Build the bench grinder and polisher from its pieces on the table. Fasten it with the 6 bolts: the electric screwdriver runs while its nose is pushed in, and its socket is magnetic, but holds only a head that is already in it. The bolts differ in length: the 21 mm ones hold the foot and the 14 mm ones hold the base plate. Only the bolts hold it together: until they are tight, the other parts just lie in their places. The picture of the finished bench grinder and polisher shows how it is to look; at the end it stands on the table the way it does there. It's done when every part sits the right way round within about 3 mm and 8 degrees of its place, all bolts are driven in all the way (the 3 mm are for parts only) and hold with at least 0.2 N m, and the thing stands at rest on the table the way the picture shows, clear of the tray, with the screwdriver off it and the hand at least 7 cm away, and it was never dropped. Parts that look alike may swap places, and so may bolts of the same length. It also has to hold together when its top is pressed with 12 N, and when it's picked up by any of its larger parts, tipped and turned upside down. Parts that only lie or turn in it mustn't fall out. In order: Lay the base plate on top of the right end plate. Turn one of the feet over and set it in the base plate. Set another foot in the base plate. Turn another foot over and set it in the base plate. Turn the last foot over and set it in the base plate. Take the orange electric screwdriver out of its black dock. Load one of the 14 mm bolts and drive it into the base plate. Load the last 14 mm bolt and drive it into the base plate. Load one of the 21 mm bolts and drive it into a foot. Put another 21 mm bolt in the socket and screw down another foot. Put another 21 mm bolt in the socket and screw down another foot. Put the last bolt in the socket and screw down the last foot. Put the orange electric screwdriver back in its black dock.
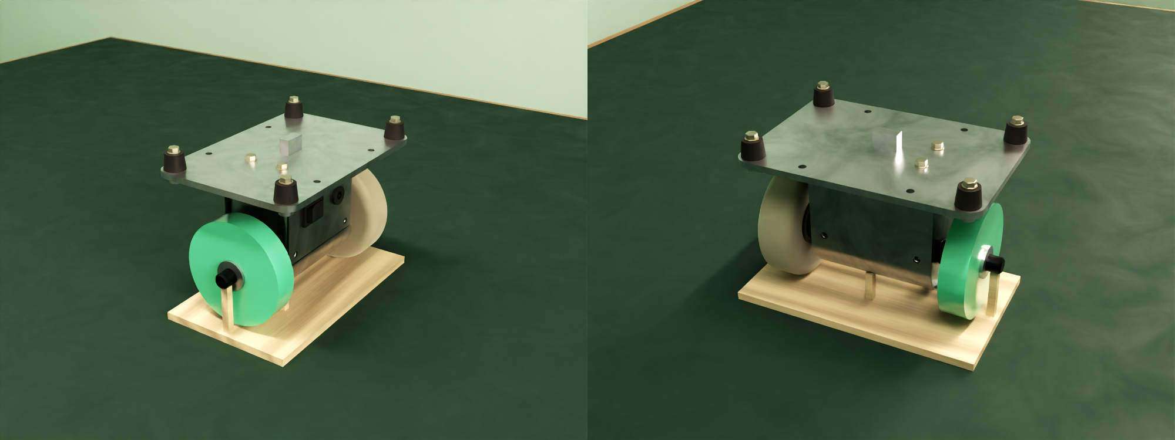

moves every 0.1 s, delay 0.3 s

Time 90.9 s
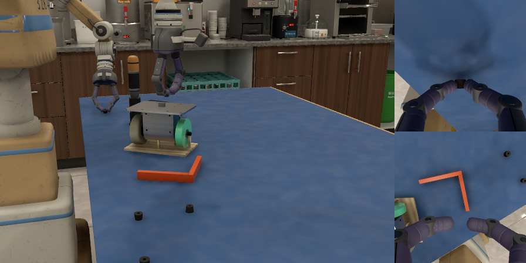C516 R484545482500600499460499409015t500484630i500516631e470449437 L412588646506586449599499511008t500513646i500488647e372483662

L499502499491500498500
Lt500497499i500505499
Lt500499500i500502500
Lt500501500i500499500
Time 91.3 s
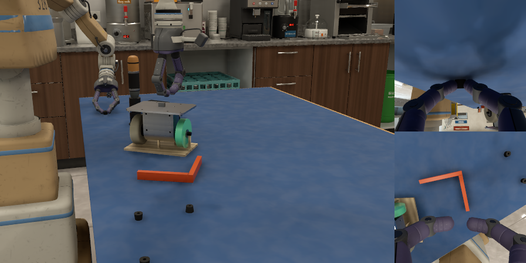C516 R484545482500600499460499408015t500484630i500516631e469449437 L412591647509568428599499511008t500513646i500488646e383495657

Lt500503500i500497500
Lt500505499i500495499
Lt500508500i500491500
Lt500505500i500493500
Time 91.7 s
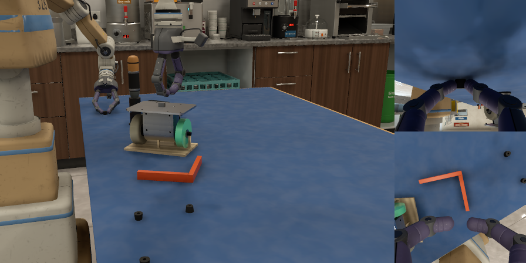C516 R484545482500600499460499408015t500484630i500516631e469449437 L412591647509566426599498511010t500514646i500488647e384497656

Li500496500
L500498498502500500500
L500497497507500501500
L500494496515500502500
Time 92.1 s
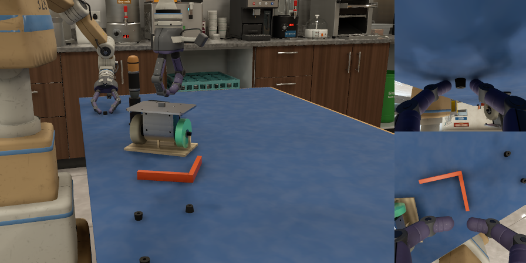C516 R484545482500600499460499408015t500484630i500516631e469449437 L412591647509566426599498511025t500521646i500480647e384497656

L499494494525500503500
L499495493533500504500
L500496492537500504500
L501496492538501504500
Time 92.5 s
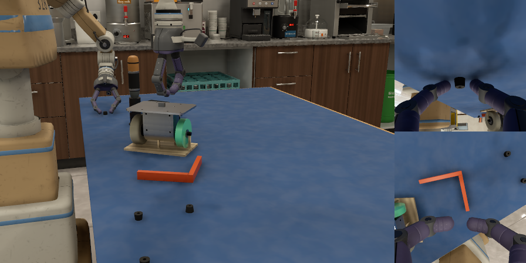C516 R484545482500600499460499408015t500484630i500516631e469449437 L412590646508578437599499511025t500521646i500479647e380491659

L501498494532501503500
L501501495523500502500
L500502496513500501500
hold
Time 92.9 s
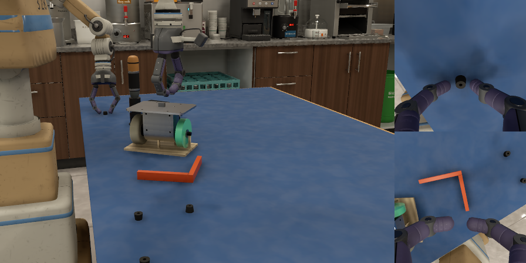C516 R484545482500600499460499409015t500484630i500516631e469449437 L412589644503599484599499510025t500521646i500479647e371482663

hold
hold
hold
hold
